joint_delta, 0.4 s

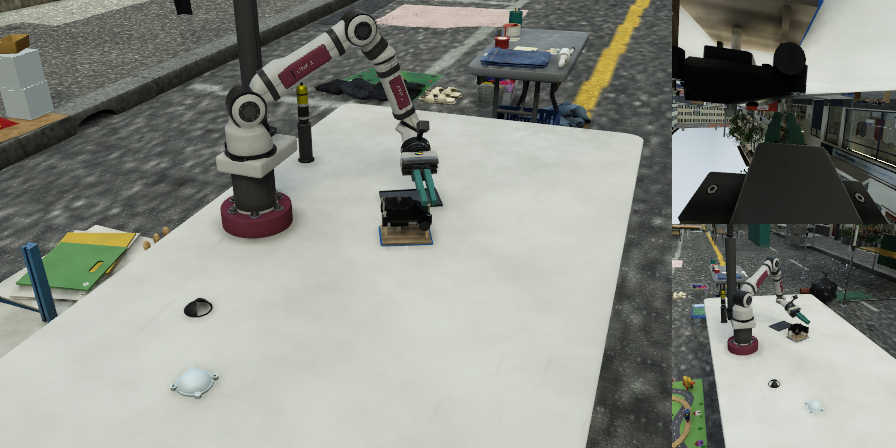R joints -41 56 104 -99 90 -48, 409 58 863, 47 -82 -33, 87 50 -1, 8. Camera 815 -1242 1535, -39 79 -47, 91 42 -4

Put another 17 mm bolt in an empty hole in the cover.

R499510488503505479492
